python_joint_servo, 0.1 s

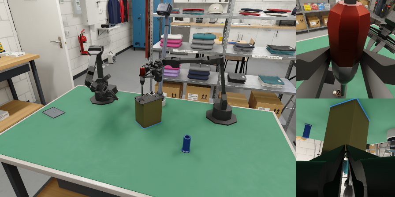R joints 17 0 119 63 71 53, 331 -206 938, -18 83 -52, -92 -33 -20, 2. L joints 86 13 83 -73 54 -95, 254 -54 1082, 81 -51 -29, -52 -85 1, 33. Camera 1341 318 1507, -85 -26 -45, -29 96 0
right.servo_j([0.300, -0.005, 2.076, 1.107, 1.248, 0.930])
right.gripper.move(0.002)
left.servo_j([1.504, 0.219, 1.442, -1.273, 0.949, -1.657])
left.gripper.move(0.033)

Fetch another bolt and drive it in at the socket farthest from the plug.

right.servo_j([0.404, -0.014, 2.090, 1.240, 1.178, 1.017])
right.gripper.move(0.000)
left.gripper.move(0.022)
